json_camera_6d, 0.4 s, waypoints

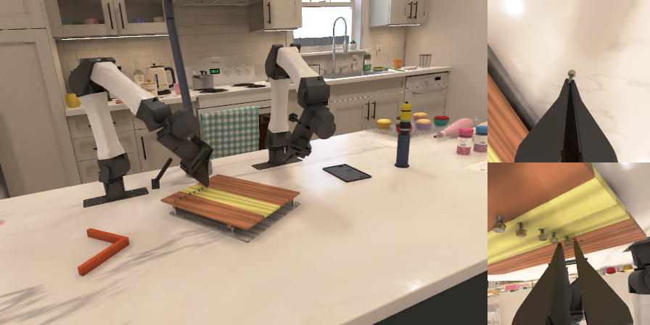R -117 61 1012, 66 56 50, -44 -25 86, 11. L 137 -12 1103, -37 84 41, 93 35 13, 2. Camera 412, -7 -95 -30
{"right": {"position": [-0.117, 0.061, 1.012], "rotation": [-0.604, 0.793, -0.083, -0.442, -0.247, 0.862], "gripper": 0.011}, "left": {"position": [0.137, -0.012, 1.103], "rotation": [0.031, -0.428, 0.903, 0.929, 0.346, 0.131], "gripper": 0.002}}

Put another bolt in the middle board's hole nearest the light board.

{"right": {"position": [-0.114, 0.052, 1.010], "rotation": [-0.600, 0.795, -0.085, -0.444, -0.243, 0.862], "gripper": 0.011}, "left": {"position": [0.076, -0.028, 1.088], "rotation": [-0.293, -0.633, 0.717, 0.837, 0.193, 0.512], "gripper": 0.000}}
